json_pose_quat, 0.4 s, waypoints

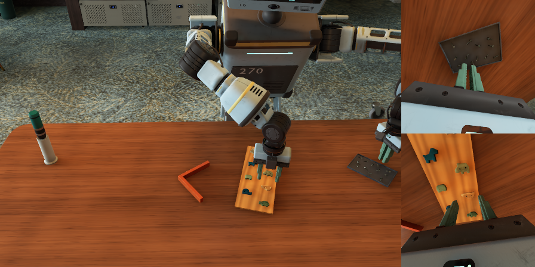R 554 -40 63, 0 0 -100, 23 97 0, 47. L 466 388 57, 1 1 -100, -96 -29 -1, 9. Base. Camera 1353 -278 893, -78 1 -63, 2 100 0
{"right": {"position": [0.554, -0.040, 0.063], "rotation": [0.001, -0.116, -0.993, -0.002], "gripper": 0.047}, "left": {"position": [0.466, 0.388, 0.057], "rotation": [0.004, -0.802, 0.597, -0.002], "gripper": 0.009}, "base": [0.000, 0.000, 0.000]}

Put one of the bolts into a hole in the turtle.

{"left": {"position": [0.487, 0.362, 0.063], "rotation": [0.027, -0.655, 0.755, 0.019]}}
